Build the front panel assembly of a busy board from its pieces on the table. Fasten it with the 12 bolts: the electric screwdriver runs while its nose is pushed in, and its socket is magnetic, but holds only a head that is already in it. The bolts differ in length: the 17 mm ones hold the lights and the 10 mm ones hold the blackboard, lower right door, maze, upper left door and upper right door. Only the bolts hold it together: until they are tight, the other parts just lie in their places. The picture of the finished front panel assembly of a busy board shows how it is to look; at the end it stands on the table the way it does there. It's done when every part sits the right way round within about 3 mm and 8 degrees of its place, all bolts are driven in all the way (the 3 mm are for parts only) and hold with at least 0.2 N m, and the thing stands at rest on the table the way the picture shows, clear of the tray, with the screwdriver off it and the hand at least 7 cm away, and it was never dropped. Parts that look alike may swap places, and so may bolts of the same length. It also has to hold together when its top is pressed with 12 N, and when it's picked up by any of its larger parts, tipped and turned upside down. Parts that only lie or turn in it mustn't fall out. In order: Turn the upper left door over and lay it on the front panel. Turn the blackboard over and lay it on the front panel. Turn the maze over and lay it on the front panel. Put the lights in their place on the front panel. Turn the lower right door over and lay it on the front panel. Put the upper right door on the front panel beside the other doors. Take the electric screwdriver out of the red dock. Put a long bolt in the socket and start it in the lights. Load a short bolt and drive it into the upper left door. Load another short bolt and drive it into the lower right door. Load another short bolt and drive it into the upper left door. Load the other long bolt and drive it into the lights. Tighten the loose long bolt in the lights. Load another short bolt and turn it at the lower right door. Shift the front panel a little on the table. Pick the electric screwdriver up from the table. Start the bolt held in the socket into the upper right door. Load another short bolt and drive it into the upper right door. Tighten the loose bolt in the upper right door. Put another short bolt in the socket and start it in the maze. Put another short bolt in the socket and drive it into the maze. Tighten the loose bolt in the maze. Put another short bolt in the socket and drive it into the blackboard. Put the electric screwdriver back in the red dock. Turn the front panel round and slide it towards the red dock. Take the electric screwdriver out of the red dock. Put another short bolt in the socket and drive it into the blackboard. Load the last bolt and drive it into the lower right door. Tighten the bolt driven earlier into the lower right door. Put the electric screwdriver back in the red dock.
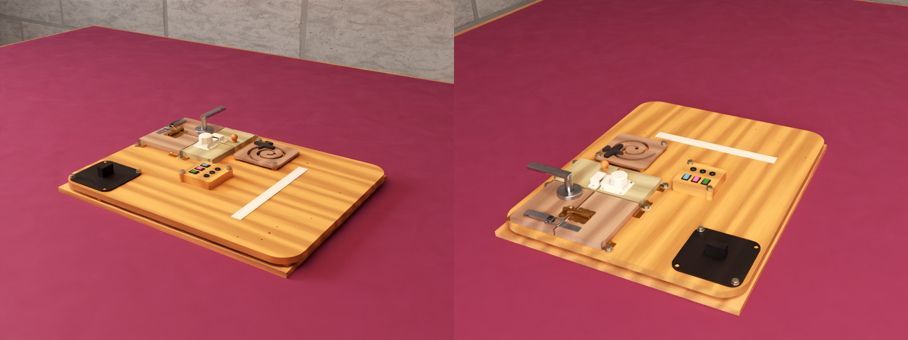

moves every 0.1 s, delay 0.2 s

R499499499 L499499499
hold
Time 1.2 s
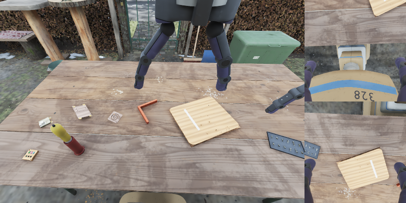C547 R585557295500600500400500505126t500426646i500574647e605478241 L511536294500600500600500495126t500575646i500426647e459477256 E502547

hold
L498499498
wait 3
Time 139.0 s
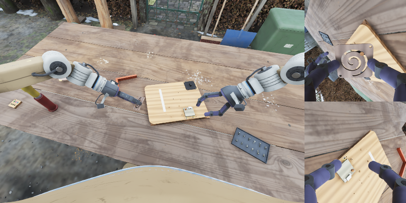C557 R553620317431572494433440544044t500469647i500530647e626541276 L480618325578562489453569555045t500528645i500467646e390556292 E500557

R489498501488511509500t500499500i500501500 L508499498488491489500
R489498502488510509500t500496500i500503500 L507499498487492489500
R489498502488510508500t500499500i500502500 L507499498487492489500e504514494
R489498501487510508500t500496500i500504500 L508499498487492489500
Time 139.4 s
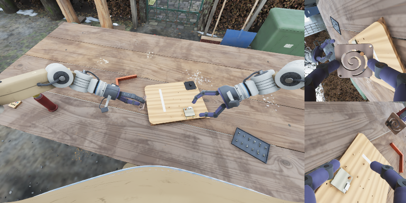C557 R548619318421560494452443567049t500467647i500533647e625546275 L484618324589545490460586532045t500528645i500467646e389564289 E500557

R489498501487509509500t500499500i500502500 L508499497487493489500
R489498501486508509500t500497500i500504500 L508500497486494489500
R489498502486508509500i500502500 L508500498486494489500
R489498502486508509500t500496500i500504500 L507500498486494489500
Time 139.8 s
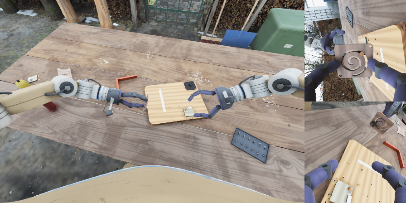C557 R543620319413549494468453583055t500464646i500535647e624552275 L488618324595529492472595510045t500528645i500467646e391571285 E500557

R489498501486507509500t500498500i500502500 L508499497486495489500
R488498501486507509500t500497500i500503500 L508499497487496489500
R489498501485507509500 L507499498488496489500
R489498501485506509500t500497500i500503500 L505499498490496492500
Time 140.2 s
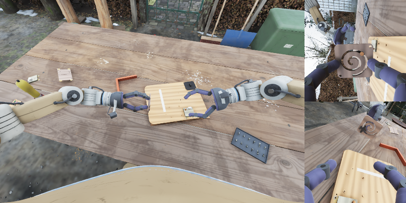C557 R538619320407536495483470594061t500461646i500539647e622558275 L492618324599512495487598487045t500528645i500467646e394579282 E500557

R488498501485505509500 L504499498493497494500
R488498501485505509500t500497500i500503500 L502499499496499496500
R488499501485505509500
R488498501485504509500t500497500i500503500 L500499499500500500500
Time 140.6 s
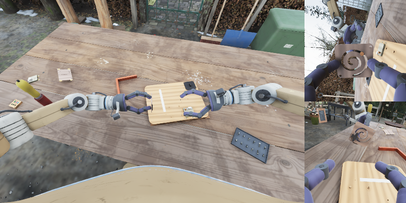C557 R533618321402522496494490599067t500458646i500541647e618566275 L494618323600501499499597474045t500528645i500467646e398585279 E500557

R488498501484503509500i500503500
R487499501485503508500t500497500i500503500
R485499501487503508500
R481498500491502506500
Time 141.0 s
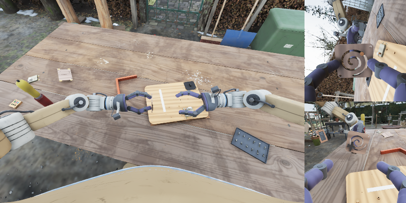C557 R528618322400508498499514599073t500455646i500544647e614573274 L494618323600500499500596473045t500528645i500467646e399585279 E500557

R477498500495501503500
R475499500497501501500
R475498499
R480498498
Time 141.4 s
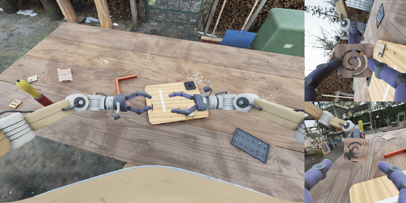C557 R520617323400500500500526597076t500453646i500545647e608579275 L494618323600500499500596473045t500528645i500467646e399585279 E500557

R487499499
R493499499
hold
hold
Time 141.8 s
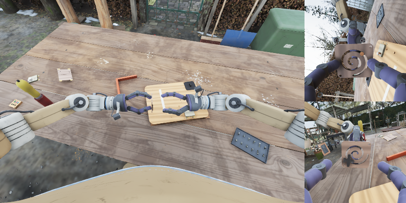C557 R512617323400500500500526596076t500453646i500545647e604581276 L494618323600500499500596473045t500528645i500467646e399585279 E500557

hold
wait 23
R498498499
R494499499
R490499499500500501500
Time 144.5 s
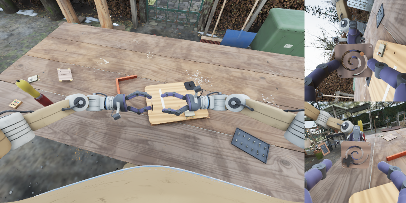C557 R512618323400501500500526597076t500453646i500545647e604581276 L494618323600500499500596473045t500528645i500467646e399585279 E500557

R487499500
R486499500
R486499500501500500500e492500506
R487499499
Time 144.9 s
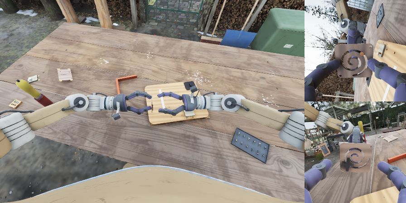C557 R508618323400499500500526596076t500453646i500545647e602583277 L494618323600500499500596473045t500528645i500467646e399585279 E500557

R489499499
R491498499
R494498499
R497498499
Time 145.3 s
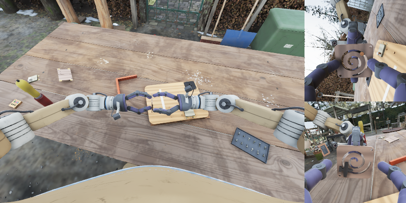C557 R502618324400499500500526597076t500453646i500545647e599583278 L494618323600500499500596473045t500528645i500467646e399585279 E500557

hold
hold
Rt500504500i500496500
Rt500505500
Ri500496500
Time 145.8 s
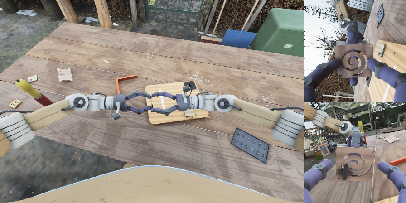C557 R501617324400499500500526597076t500453646i500545647e598583279 L494618323600500499500596473045t500528645i500467646e399585279 E500557

Rt500504500i500495500
Rt500504500i500495500
Rt500505500i500495500
Rt500505500i500495500
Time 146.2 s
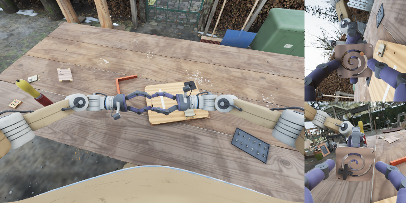C557 R501617324400499500500526597066t500458646i500541647e598583279 L494618323600500499500596473045t500528645i500467646e399585279 E500557

Rt500500499i500495500
Rt500502499i500497499
Rt500505499i500493499 L500498498
Rt500507499i500492498
Rt500507500i500492499
Rt500507500i500491499
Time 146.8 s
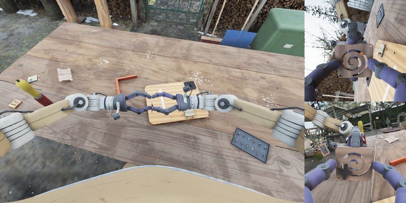C557 R501617324400499500500526597057t500462646i500535647e598583279 L494618323600500499500596473045t500528645i500467646e399585279 E500557

Rt500507499i500491499
Rt500506499i500490498
Ri500489498
Rt500507499i500488498
Rt500508498i500486497
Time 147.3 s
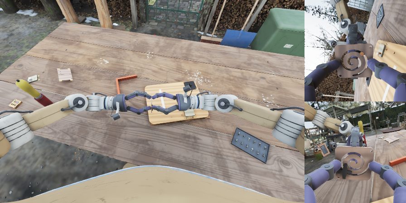C557 R502618324400500500500526597045t500469646i500530646e598583278 L494618323600500499500596473045t500528645i500467646e398585279 E500557

Rt500509498i500485497
Rt500510498i500483496
Rt500511497i500482495
Rt500512497i500481495
Rt500513497i500479494
Rt500514497i500478494
Rt500515496i500477493
Rt500516496i500476493
Rt500517495i500474492
Rt500518495i500473491
Ri500472491
Rt500519494i500471490
Rt500520494i500469489
Rt500521493i500468488
Rt500522493i500467488
Rt500523493i500466487
Rt500524492i500465486
Ri500464485
Rt500525491i500463484
Rt500526491i500461484
Rt500527490i500460483
Rt500528490i500459482
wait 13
Lt500475491i500540485
L500498499t500485495i500528492
Lt500500499i500508499
Lt500507501i500499500
Lt500508501i500498500
Lt500508501i500497500
Lt500506501i500497501
Lt500502501i500497501
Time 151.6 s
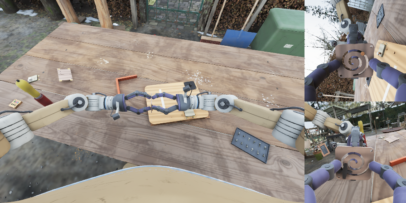C557 R501618324400500500500526597045t500469646i500530646e598583278 L494618323600500499500596473049t500533646i500467646e398585279 E500557

Lt500502500i500494501
Lt500500499i500494500
L500498498t500501500i500493500
L497499498t500501500i500498500
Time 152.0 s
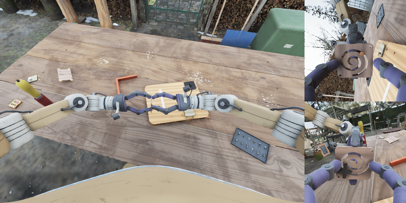C557 R501617324400499500500526597045t500469646i500530646e598583278 L494618323600500499500596473057t500538647i500465647e398585279 E500557

L492499499i500501500
L486499499
R502499499 L479498499
R506499499 L473498499501500501500
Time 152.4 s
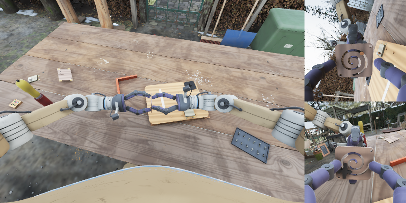C557 R501617324400499500500526597045t500469646i500530646e598583279 L492618323600500499500596473063t500539646i500460647e397585278 E500557

R510499499 L470498499502501503500
R513499499500500498500 L472499497504503506500
R514499499501499496500 L474499497506504509500
R512499500501498493500 L478498496508504511500
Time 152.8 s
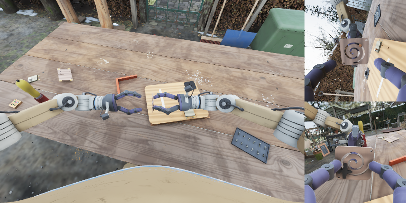C557 R504618324400500500500526597045t500469646i500530646e599583278 L482618323600502498497597475062t500539646i500461647e391582277 E500557

R509499500502497491500 L480499496509505513500
R507500500502496489500 L480499496509506514500
R506500501502495488500 L480498496510507515500
R506501501502496488500 L480498495510507515500
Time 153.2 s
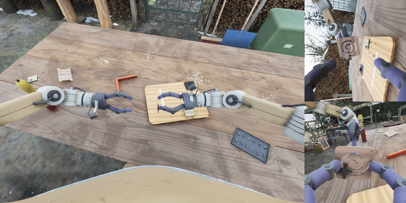C557 R509618324400509498500524597045t500469646i500530646e604578279 L472619322598518494481597486062t500539646i500461647e384573278 E500557

R505500501502496488500 L480499495509507514500
R505499501502496488500 L481499495509507514500
R505500501502496488500 L481499496509507515500
R505500500502497488500 L481499495508507515500
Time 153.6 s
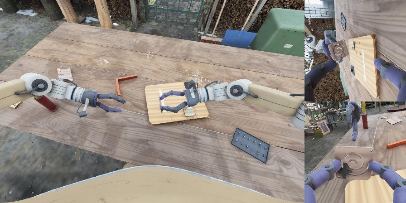C557 R511619324404526492498522598045t500469646i500530646e605571284 L462619320591540489460592503062t500539646i500461647e378563279 E500557

R505500500502497488500 L480499495508508514500
R505500501502497488500 L481499495508508514500
R505500501502496487500 L482499496509509515500
R505500501503496487500 L482500495508509514500
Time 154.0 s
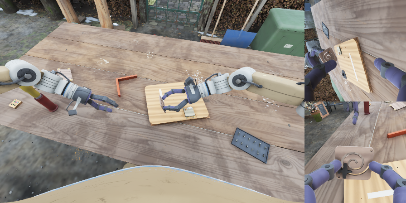C557 R514620325410543489497519598045t500469646i500530646e606565287 L453620319580559487443580519062t500539646i500461647e375555280 E500557

R505500501503497488500e493481511 L482499495508509514500e500482505
R505500500502497488500 L481499494508509515500
R505500500502497488500 L481499494507509515500
R505500500503498488500 L482500495507508514500
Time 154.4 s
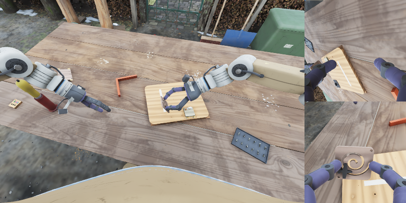C557 R516622326419557487496517598045t500469646i500530646e604557292 L446621317566574486433566534062t500539646i500461647e374547281 E500557

R505500501503498487500 L483500495507509514500
R504500500503497488500 L483500495507509514500
R505500501503497488500 L482500496507510515500
R505500500503498487500 L482500495506510515500
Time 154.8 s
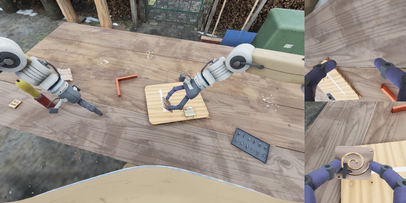C557 R519623327433573486495514599045t500469646i500530646e600551296 L436621316545589489426544552062t500539646i500461647e373542282 E500557

R505500500503498487500 L482500495506509515500
R504501500503497488500 L482500495506509514500
R504501501503498488500 L482500494505509514500e507487508
R505500501503498488500 L484500495505509514500
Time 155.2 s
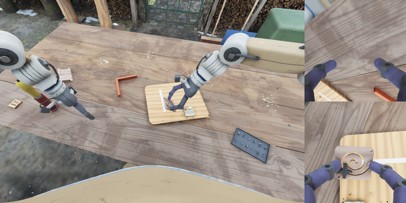C557 R521624327448584487493511599045t500469646i500530646e595546299 L427622314523597493428522565062t500539646i500461647e374538283 E500557

R505501500503498488500 L488499496504507511500e509486509
R505502500504498488500e481492507 L491500496502505508500
R504501500504498488500 L495499498502503505500e506493506
R505502499504498487500e480495506 L498500498501502503500
